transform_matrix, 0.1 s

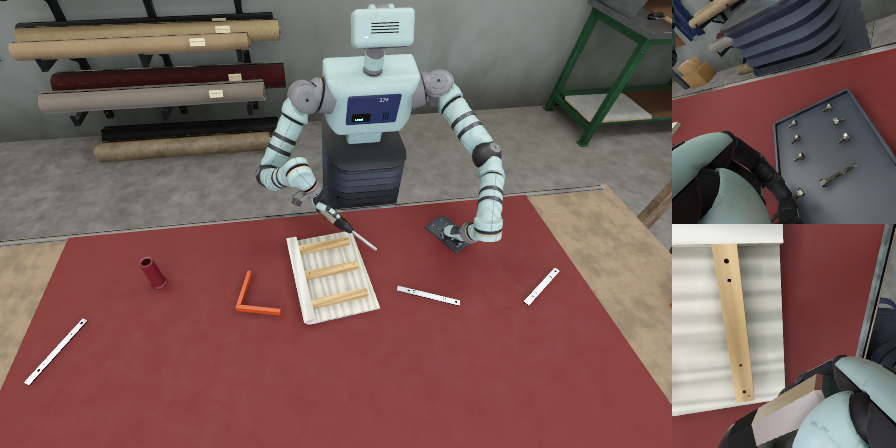R 471 -175 114, 53 74 -42, -51 -12 -85, 25, tips 11 20 104, 18 59 105, 3 56 106. L 537 212 13, -12 18 -98, 65 75 6, 0, tips 15 -34 89, 16 -45 90, 5 -38 53. Base. Camera 1255 -294 981, -66 10 -75, 13 99 1
right matrix: 0.676 -0.510 0.531 0.471 -0.666 -0.116 0.737 -0.175 -0.315 -0.852 -0.418 0.114; gripper: 0.025; thumb: 0.011 0.020 0.104; index: 0.018 0.059 0.105; middle: 0.003 0.056 0.106
left matrix: -0.749 0.653 -0.116 0.537 0.629 0.755 0.184 0.212 0.207 0.065 -0.976 0.013; gripper: 0.000; thumb: 0.015 -0.034 0.089; index: 0.016 -0.045 0.090; middle: 0.005 -0.038 0.053
base: 0.000 0.000 0.000

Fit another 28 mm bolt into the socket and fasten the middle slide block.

right matrix: 0.677 -0.509 0.532 0.471 -0.665 -0.115 0.738 -0.175 -0.315 -0.853 -0.416 0.115; gripper: 0.010; thumb: 0.014 0.040 0.098; index: 0.016 0.040 0.099; middle: 0.003 0.051 0.104
left matrix: -0.833 0.534 -0.143 0.544 0.512 0.843 0.165 0.193 0.209 0.064 -0.976 0.012; thumb: 0.016 -0.043 0.084; index: 0.018 -0.035 0.083
